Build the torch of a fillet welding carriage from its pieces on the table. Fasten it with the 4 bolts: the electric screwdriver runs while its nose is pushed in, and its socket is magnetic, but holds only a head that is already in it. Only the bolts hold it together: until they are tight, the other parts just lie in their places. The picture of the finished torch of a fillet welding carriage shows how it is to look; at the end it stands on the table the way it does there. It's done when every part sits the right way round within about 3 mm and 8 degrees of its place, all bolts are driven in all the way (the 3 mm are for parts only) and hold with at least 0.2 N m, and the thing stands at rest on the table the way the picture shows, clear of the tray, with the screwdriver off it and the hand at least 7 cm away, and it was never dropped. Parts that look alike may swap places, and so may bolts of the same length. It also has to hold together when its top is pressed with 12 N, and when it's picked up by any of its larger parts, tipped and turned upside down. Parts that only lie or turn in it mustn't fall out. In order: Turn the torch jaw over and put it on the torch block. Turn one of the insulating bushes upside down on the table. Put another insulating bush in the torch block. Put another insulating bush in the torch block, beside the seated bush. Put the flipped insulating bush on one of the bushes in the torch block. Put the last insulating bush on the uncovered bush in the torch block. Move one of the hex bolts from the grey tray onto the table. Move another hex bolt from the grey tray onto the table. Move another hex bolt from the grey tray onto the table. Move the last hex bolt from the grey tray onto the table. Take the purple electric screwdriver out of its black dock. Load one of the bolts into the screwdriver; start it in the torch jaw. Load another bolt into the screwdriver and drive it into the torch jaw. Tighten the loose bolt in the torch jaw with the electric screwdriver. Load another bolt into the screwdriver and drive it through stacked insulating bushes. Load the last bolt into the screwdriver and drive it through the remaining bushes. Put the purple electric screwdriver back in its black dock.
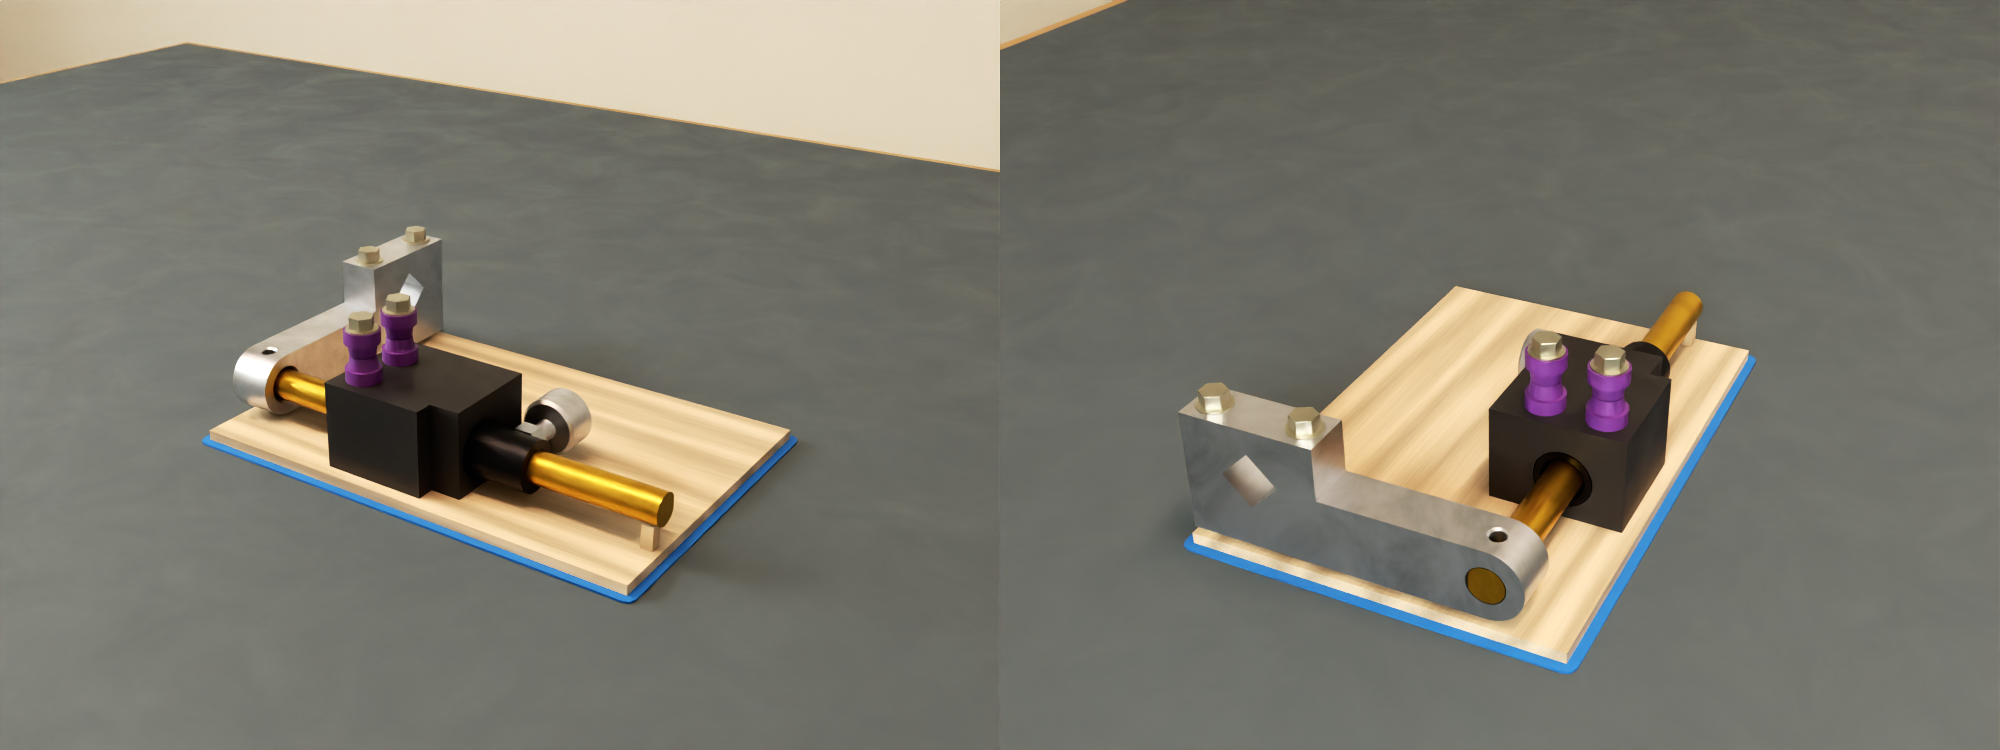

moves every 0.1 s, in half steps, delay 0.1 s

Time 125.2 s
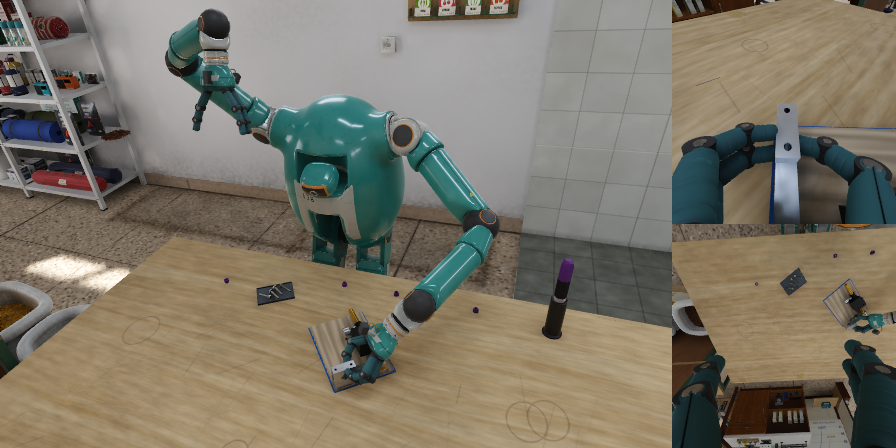C532 R420593521490596475592500462126t500425646i512574647m488574647e382564589 L489717429425562477470499595014t500518630i512487631m488487630e581665497

hold
hold
L500502500
hold
L501502502
L500500500
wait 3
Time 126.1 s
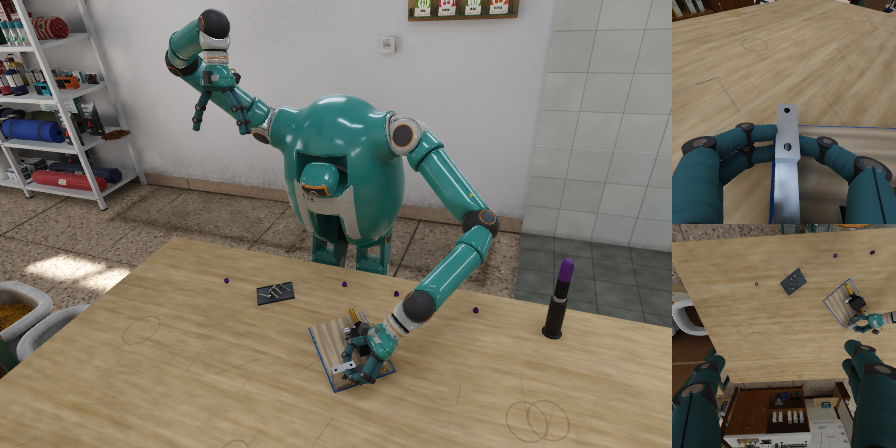C532 R420593521490596475592500462126t500425646i512574647m488574647e382564589 L489717429425562477470499596014t500518630i512487631m488487631e581665497

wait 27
Lt500496498i500503499m500503499
Lt500499500i500501500m500501500
Lt500501500i500499500m500499500
Lt500503500i500497500m500497500
Lt500505500i500495500m500495500
Lt500507500i500491500m500492500
Lt500509500i500487500m500488500
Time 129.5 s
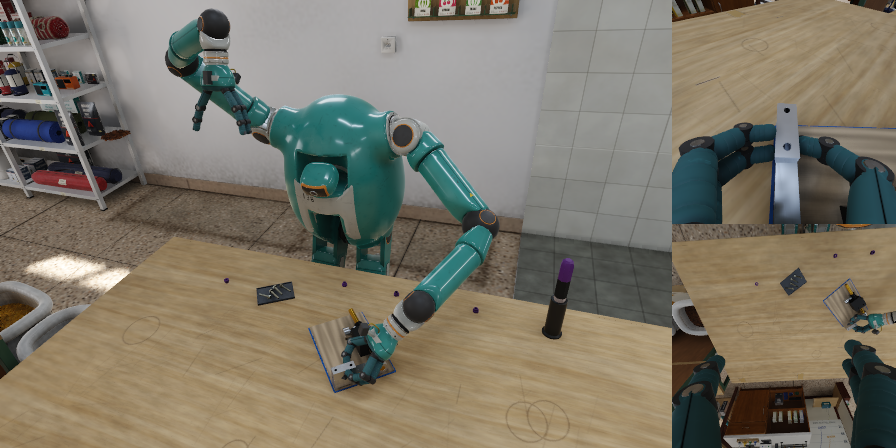C532 R420593521490596475592500462126t500425646i512574647m488574647e382564589 L489717429425562477470499596021t500522630i512483631m488483631e581665497

Lm500490500
hold
hold
hold
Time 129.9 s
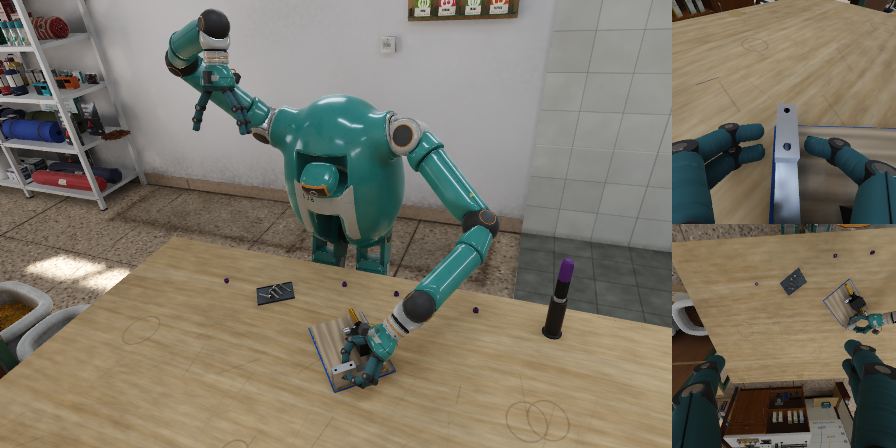C532 R420593521490596475592500462126t500425646i512574647m488574647e382564589 L489717429425562477470499596039t500529630i512472631m488473631e581665497

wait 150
L500498500
L500490500
L501480502
L505466502499500498500
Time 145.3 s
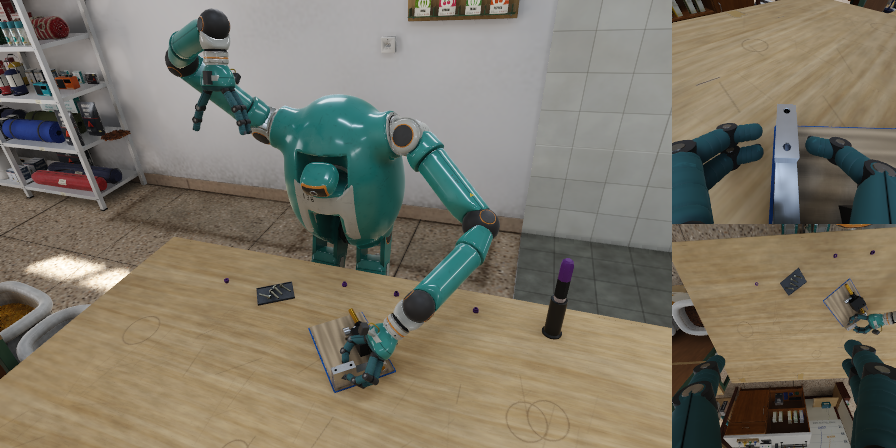C532 R420593520490596475592500462126t500425646i512574647m488574647e382564589 L489716429425562477470499595041t500530630i512471631m488472631e581665497

L513460505500500496500t500494500i500505500m500504500
L528470516503500492500t500493500m500505500
L546486528504498488500i500506500m500505500
L564494539504498483500t500499499i500502499m500501499
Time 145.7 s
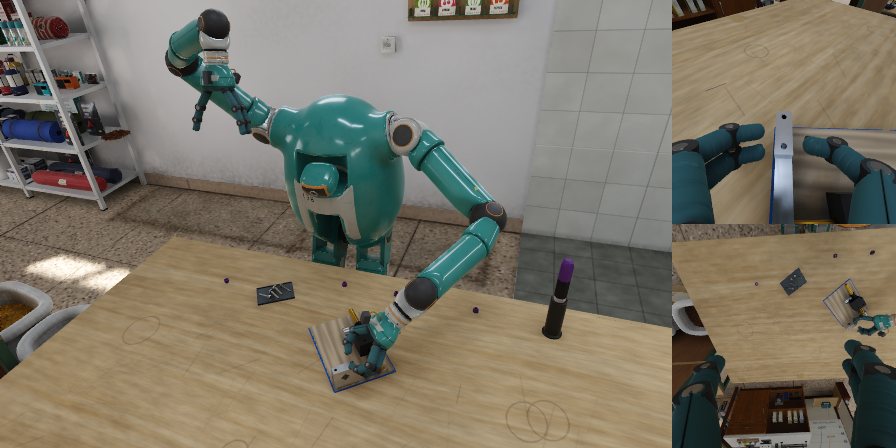C532 R420593521490596475592500462126t500425646i512574647m488574647e382564589 L492709431427564478470499595034t500526630i512474631m488475631e586659497

L575498545507498480500t500494496i500506497m500505497
L579498550508498477500t500488493i500510495m500510495
L579496550508498477500t500487494i500511496m500511496
L578498548507498475500t500492497i500507498
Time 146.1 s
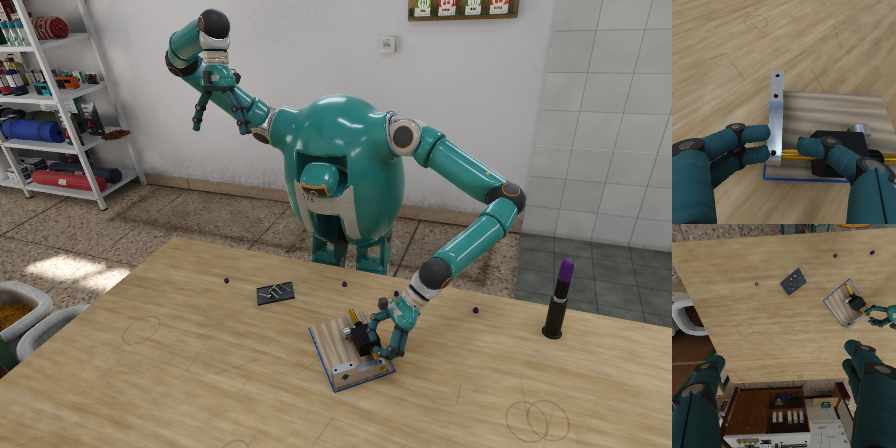C532 R420593521490596475593500462126t500425646i512574647m488574647e382564589 L508709440438575479468500595020t500518627i512481629m488481628e598649502

L578502548507498475500t500509505i500494503m500494504
L577502550508498477500e534434525
L576498548508498477500
L578500548508498477500
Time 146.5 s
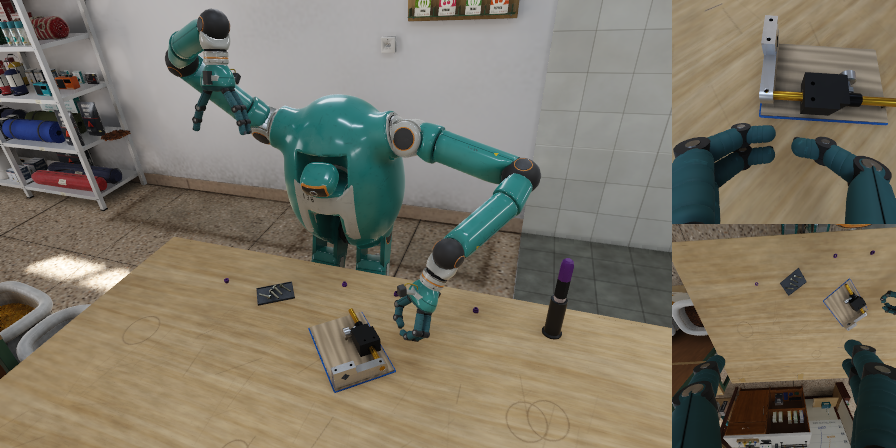C532 R420593520490596476593500462126t500425646i512574647m488574647e382564589 L526709451453586482466501594019t500519628i512482629m488482629e607635508

L577502546508498477500
L580502547508498477500
L583500548508498477500
L583500550510498476500
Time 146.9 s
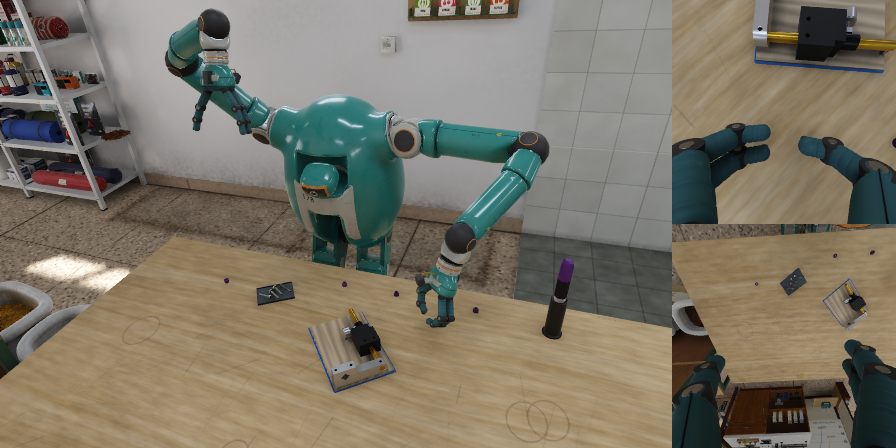C532 R420593521490596475592500462126t500425646i512574647m488574647e382564589 L544709462469594486465502593026t500523629i512479630m488479631e612620514

L583502550510496476500
L582500551507498475500
L579500550508498477500
L570506544509498479500
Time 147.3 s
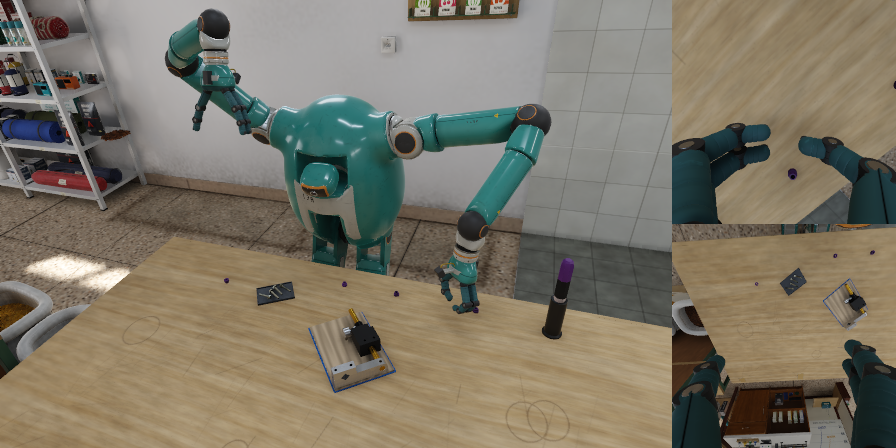C532 R420593521490596476592500462126t500425646i512574647m488574647e382564589 L565709475488599492463504593027t500523629i512479630m488479631e611601520

L562514539508498482500
L547528530505498485500
L529540518
L512548508501500497500
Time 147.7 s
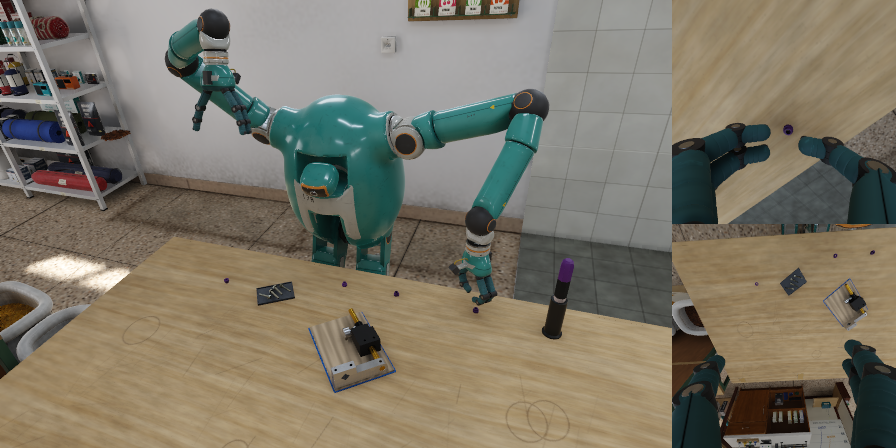C532 R420593521490596475592500462126t500425646i512574647m488574647e382564589 L577714482500600496462504592027t500523629i512479630m488479631e611600520

L503548503501500497500
L500536500
L500522500
hold
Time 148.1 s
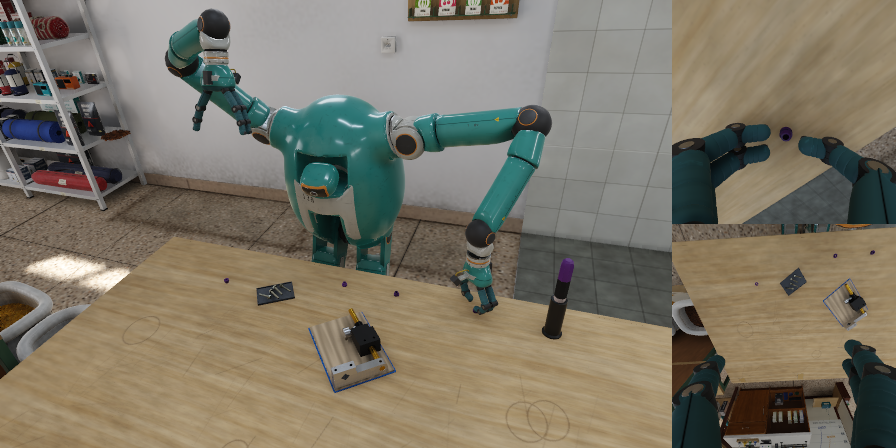C532 R420593520490596476592500462126t500425646i512574647m488574647e382564589 L578722483501600497462504592027t500523629i512479630m488479631e613608520

L500502500
hold
hold
L500500500
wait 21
L499502503
L497506503
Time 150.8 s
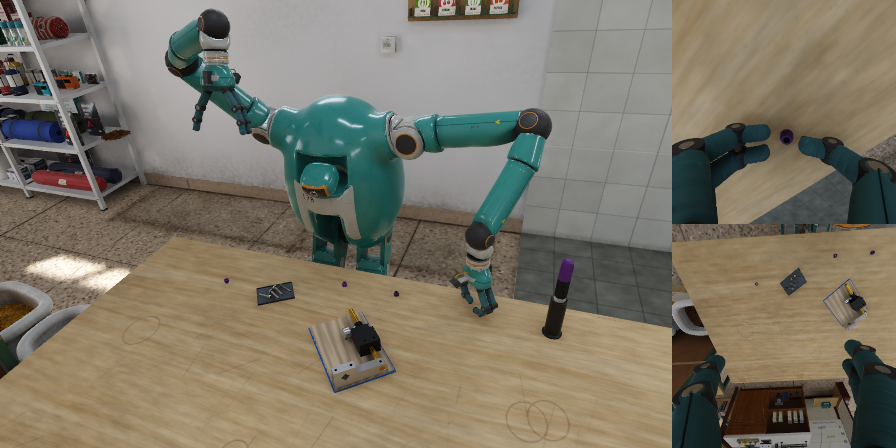C532 R420593521490596475592500462126t500425646i512574647m488574647e382564589 L578723483502600497462504592027t500523629i512479630m488479631e613609520

L497510503
L498512501
L500514500
L500512500
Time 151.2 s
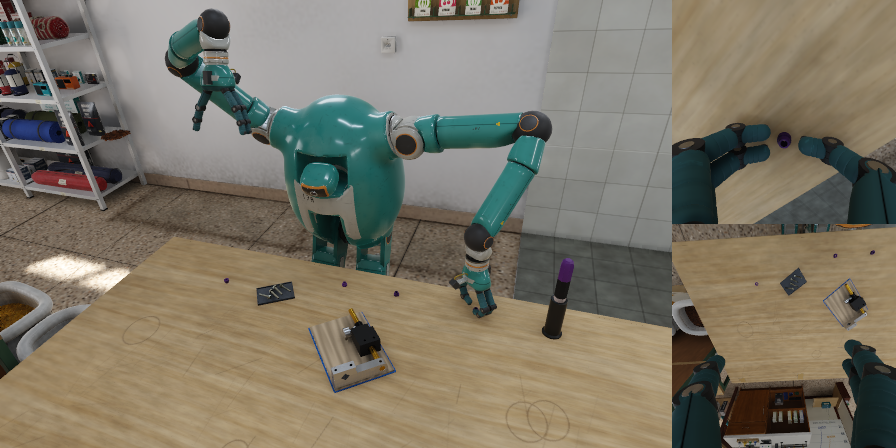C532 R420593521490596475592500462126t500425646i512574647m488574647e382564589 L578725484502600497462504592027t500523629i512479630m488479631e614612519

hold
L500502500
L500502500
hold
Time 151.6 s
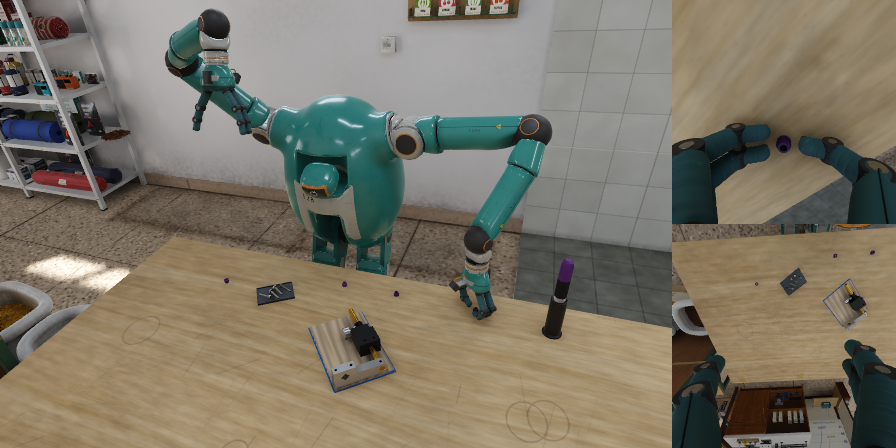C532 R420593521490596475592500462126t500425646i512574647m488574647e382564589 L578727484502600497462504592027t500523629i512479630m488479631e614613519

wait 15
Lt500498500m500501500
Lt500494500i500504501m500505500
hold
Li500505500m500505500
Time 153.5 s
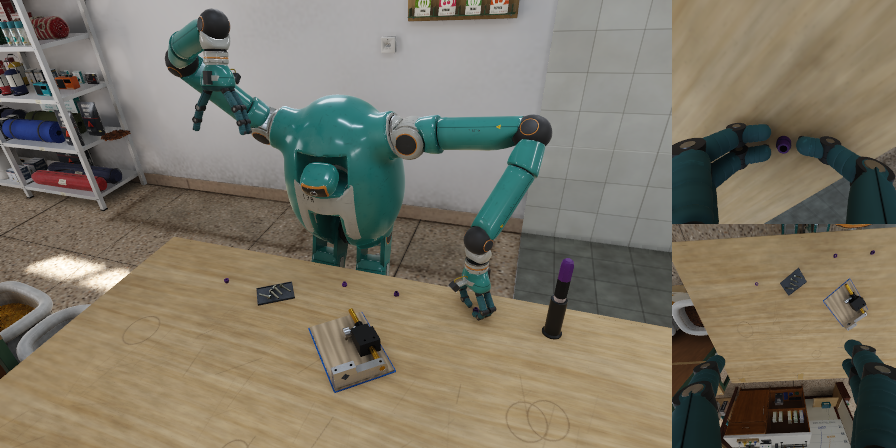C532 R420593521490596475592500462126t500425646i512574647m488574647e382564589 L578727484502600497462504592019t500518629i512481631m488482631e614613519

Lt500497500i500505500m500505500
Li500505500m500505500
Lt500498500i500505500m500505500
Lt500497500i500505500m500505500
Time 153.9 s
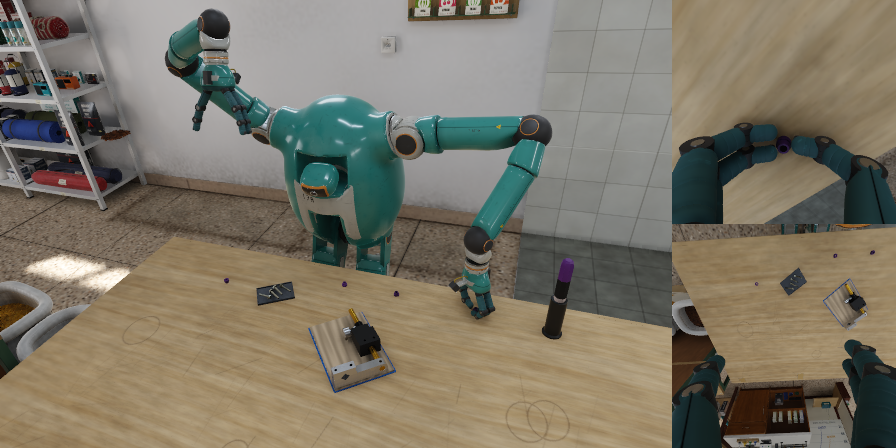C532 R420593521490596475592500462126t500425646i512574647m488574647e382564589 L578727484502600497462504592012t500516629i512486631m488487631e614613519

Lt500496500i500505500m500505500
Lt500496500i500505500m500505500
Lt500501500i500505500m500500499
Lt500500499i500500499m500502498
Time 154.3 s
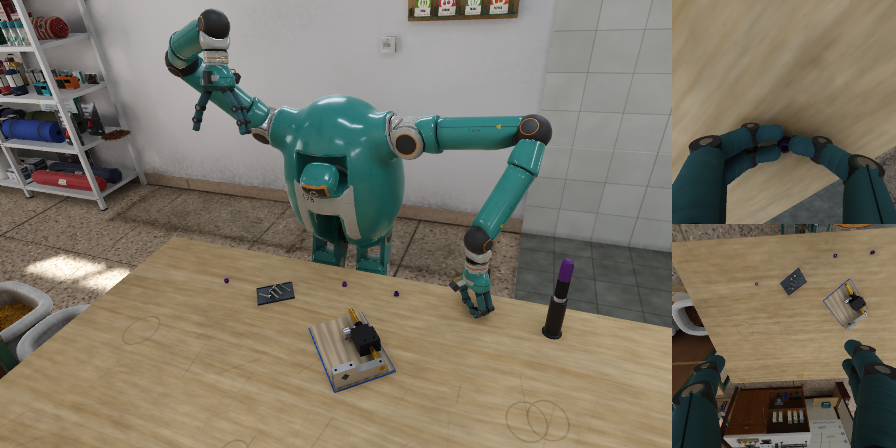C532 R420593521490596475592500462126t500425646i512574647m488574647e382564589 L578727484502600497462504592006t500513630i512492631m488490632e614613519

Lt500498498i500500499m500503498
hold
hold
hold
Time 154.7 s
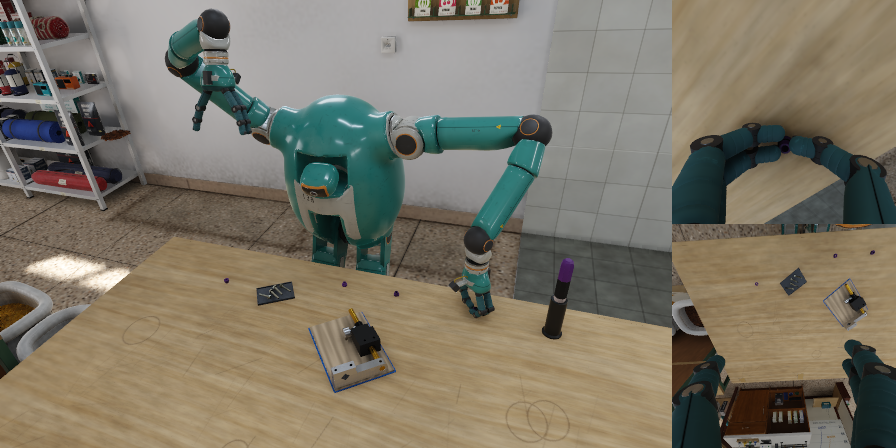C532 R420593520490596476592500462126t500425646i512574647m488574647e382564589 L578727484502600497462504592005t500514629i512493630m488490631e614613519

hold
hold
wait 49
L500496500
L500488500
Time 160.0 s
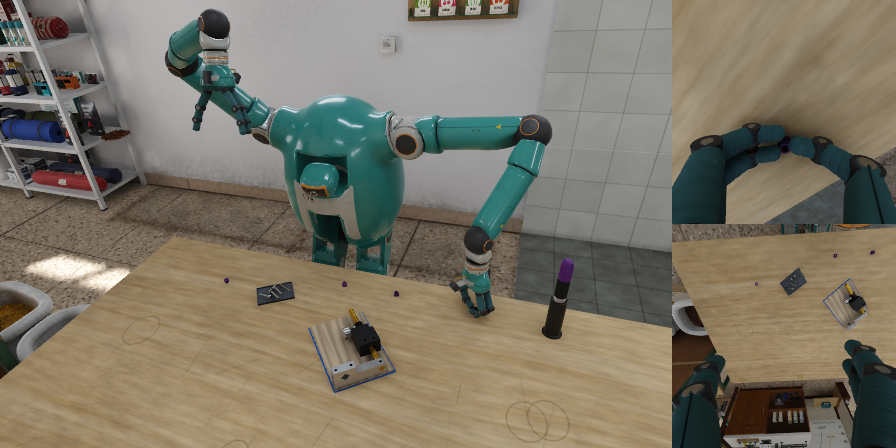C532 R420593521490596475592500462126t500425646i512574647m488574647e382564589 L578727484502600497462504592005t500514629i512493630m488490631e614613519

L497480499
L490472496
L476472490500502500500
L456480482500504500500
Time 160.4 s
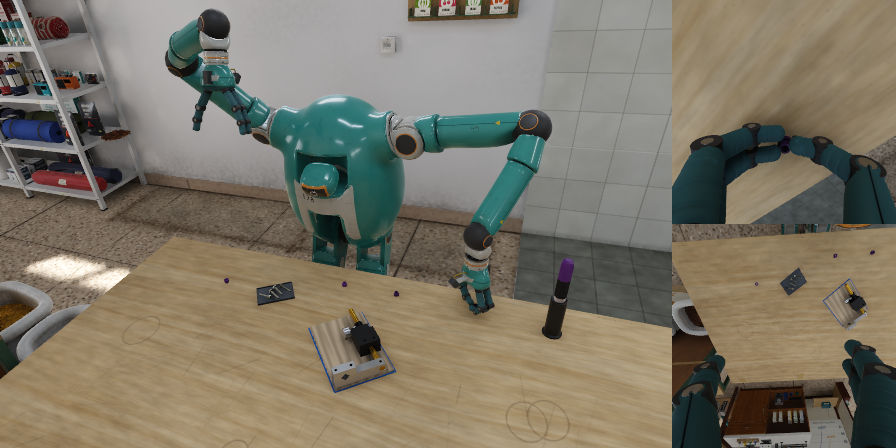C532 R420593521490596475592500462126t500425646i512574647m488574647e382564589 L576722483502600496462504592005t500514629i512493630m488490631e613610519

L437486474500506500500
L424486469500508500500
L418486465500508500500i500501500
L414484464500508500500
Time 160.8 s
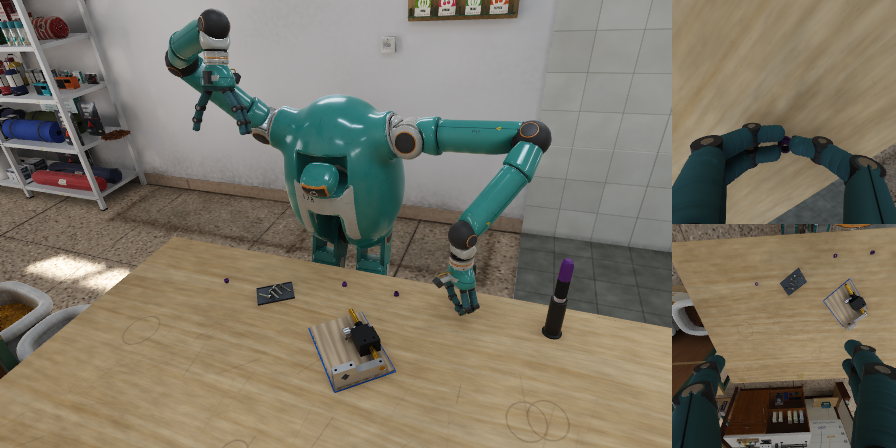C532 R420593521490596475592500462126t500425646i512574647m488574647e382564589 L564719478501600496466504594005t500514629i512493630m488490631e613618516

L412482465500510500500e468566455
L412480465500510500500m500503499
L409480464498508501500
L411480468498508501500
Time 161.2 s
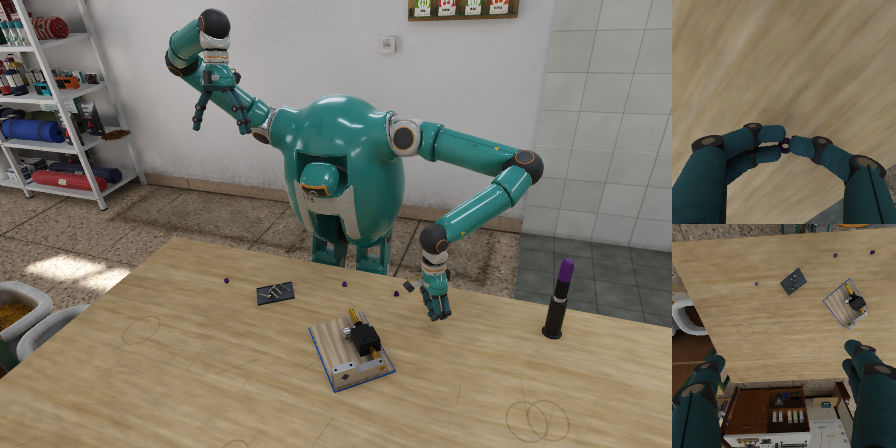C532 R420593521490596475592500462126t500425646i512574647m488574647e382564589 L545715470501600496473504596004t500513629i512493630m488490631e606634507

L411480468500510500500
L413482467500510500500
L415484466500508500500t500498500m500502499
L416486465500508500500
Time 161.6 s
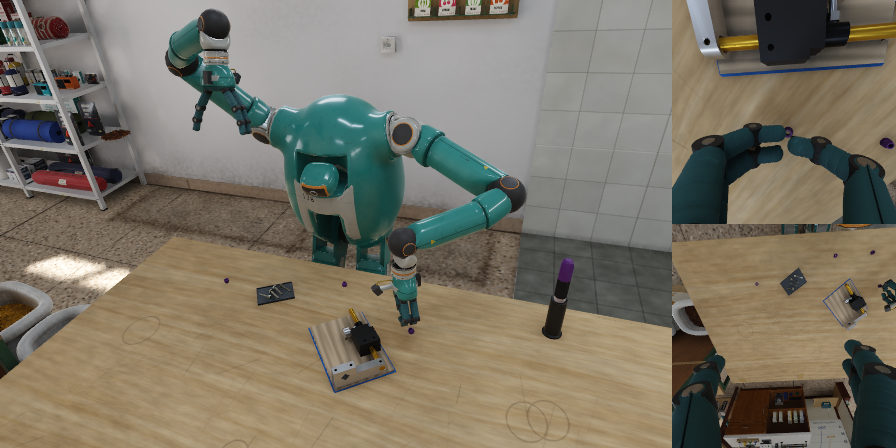C532 R420593521490596476592500462126t500425646i512574647m488574647e382564589 L525711463501600496480504598002t500512628i512493630m488492630e592644495

L510502504500500500500i500501500
Lt500499500m500501500
hold
Lt500499500i500501500m500501500
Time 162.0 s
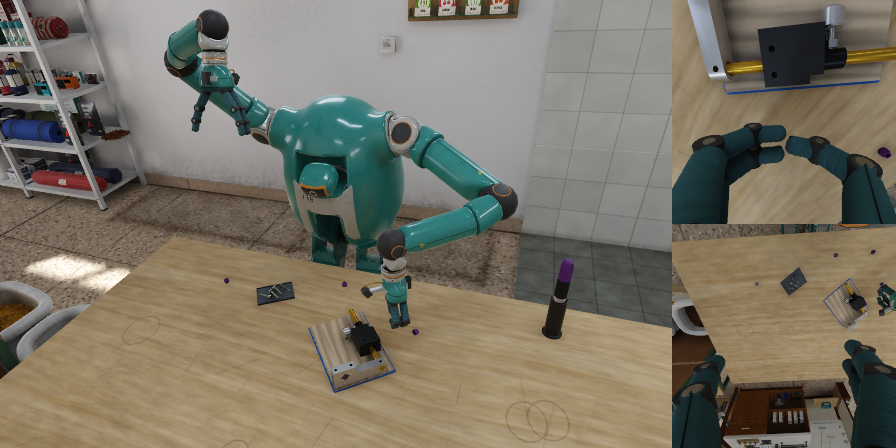C532 R420593520490596476592500462126t500425646i512574647m488574647e382564589 L521710461501600496481504598000t500511629i512494630m488493630e589646493

Lm500501500
Lt500499500i500501500m500501500
Lm500501500
Lt500499500i500501500m500501500
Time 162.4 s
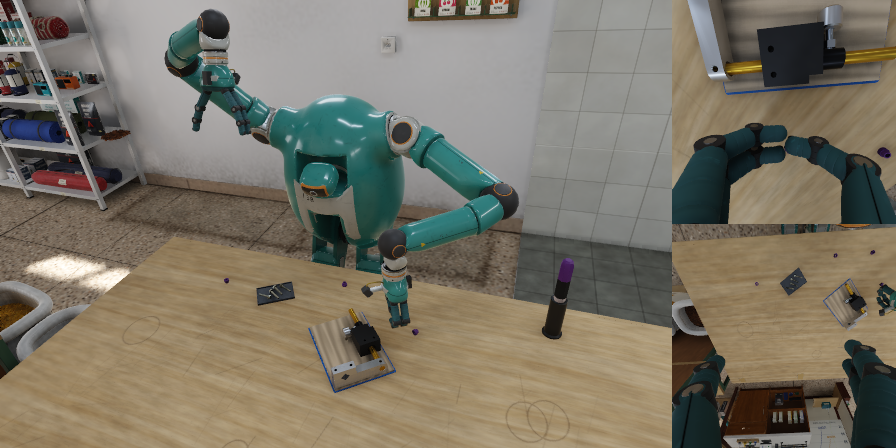C532 R420593520490596476592500462126t500425646i512574647m488574647e382564589 L521710461501600496481504598000t500509629i512495630m488495630e589646493

Lt500501500i500499500m500499500
Lt500506501i500493501m500493501
Lt500511501i500486501m500486501
Lt500512501i500485501m500485501
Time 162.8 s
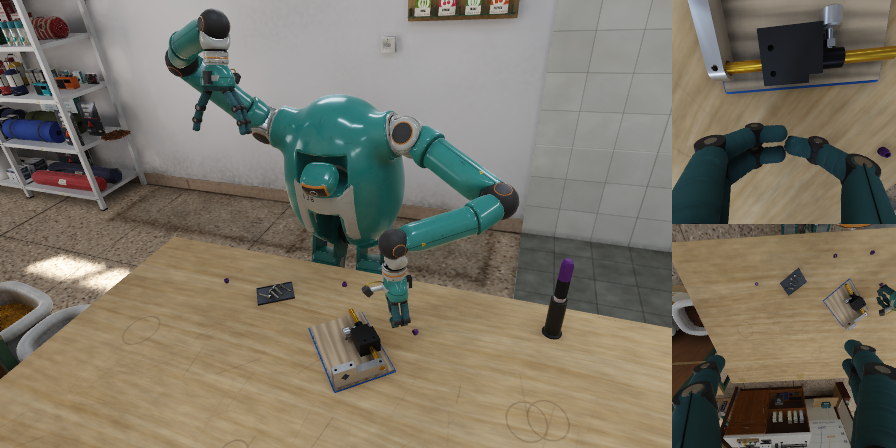C532 R420593520490596475592500462126t500425646i512574647m488574647e382564589 L521710461501600496481504598000t500511629i512494630m488493630e589646493

Li500489500
hold
hold
hold
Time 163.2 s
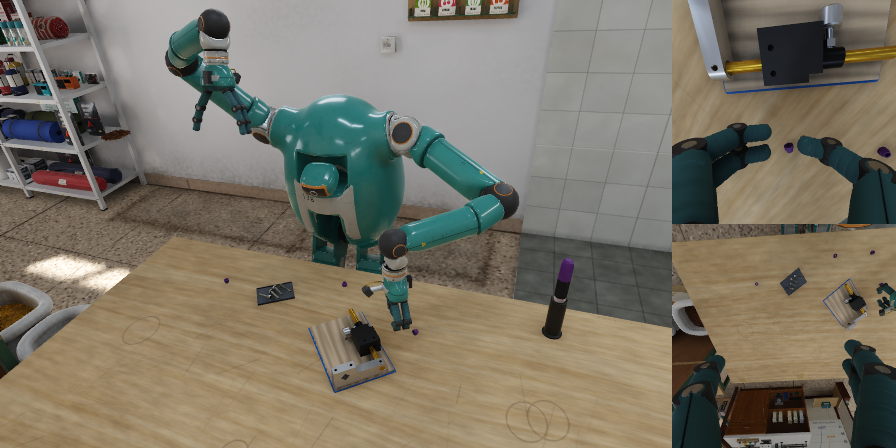C532 R420593521490596475592500462126t500425646i512574647m488574647e382564589 L521710461501600496481504598026t500522630i512479631m488479631e589646493

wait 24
L500496500
L500486500
L500472500
L504456500
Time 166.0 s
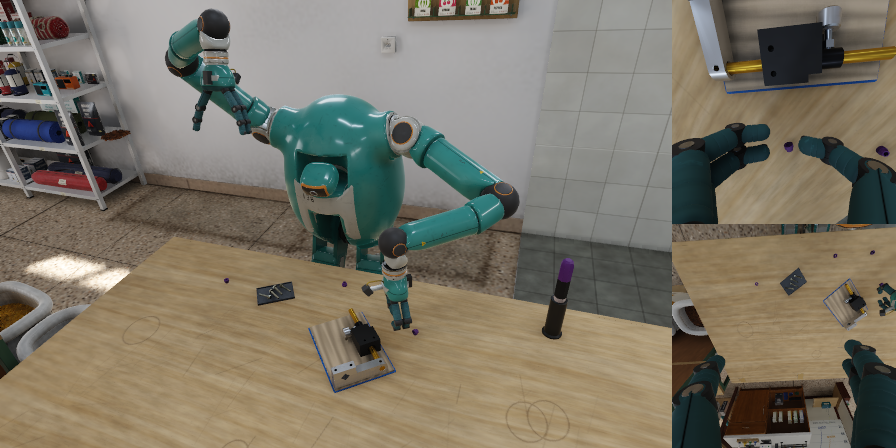C532 R420593520490596475592500462126t500425646i512574647m488574647e382564589 L521708461501600496481504598027t500523630i512479631m488479631e590644493

L510444502502502499500t500506500i500494500m500494500
L516438502504504500500i500493500
L522442502504506500500
L523452503504508500500
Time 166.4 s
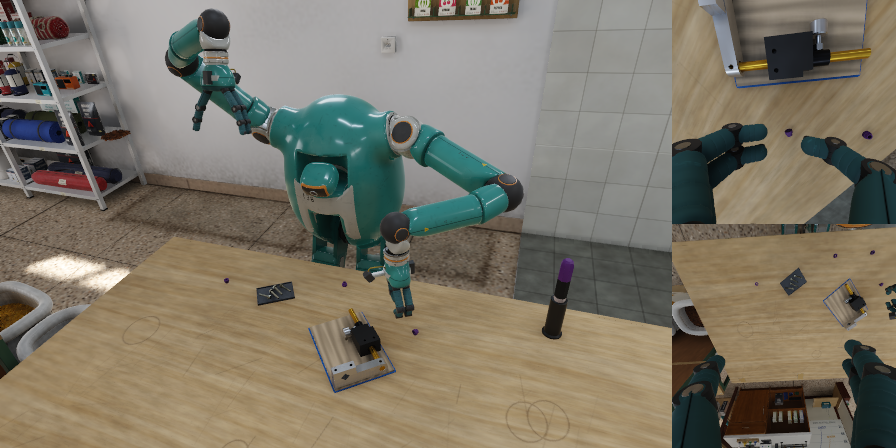C532 R420593521490596475592500462126t500425646i512574647m488574647e382564589 L524695462500600498483502598037t500527630i512474631m488474631e593637493

L519466503504506500500i500499500
L511488500
L506502498
hold
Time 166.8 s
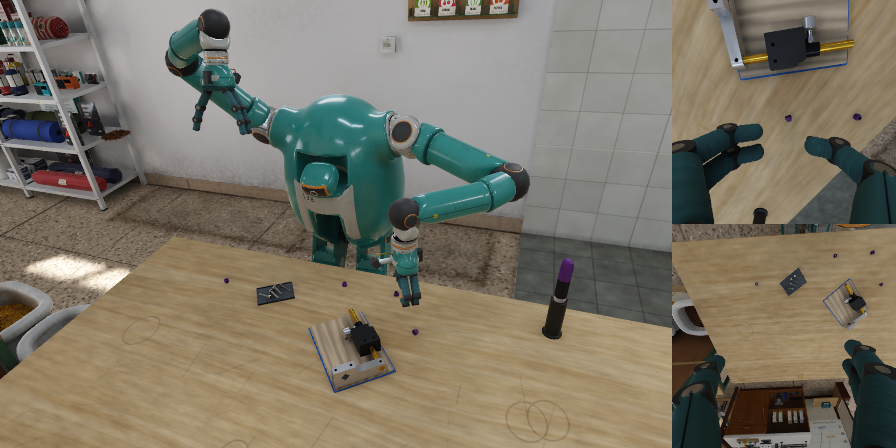C532 R420593521490596475592500462126t500425646i512574647m488574647e382564589 L527690462500600500486500599039t500529630i512472631m488473631e595634495

hold
hold
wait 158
L501506502
L503516503
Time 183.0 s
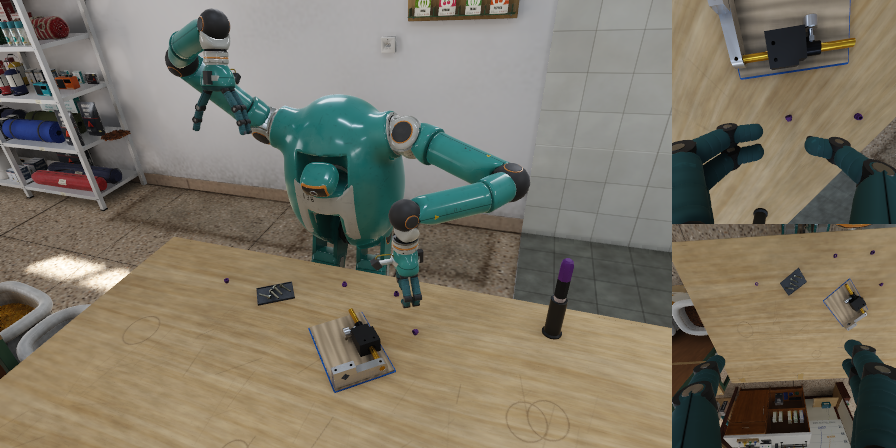C532 R420593521490596475592500462126t500425646i512574647m488574647e382564589 L528690462500600500486500599039t500529630i512472631m488473631e595634495

L508536508500502500500
L513554510t500496500i500503500m500504500
L517572510t500494500i500505500m500506500
L517584510i500505500
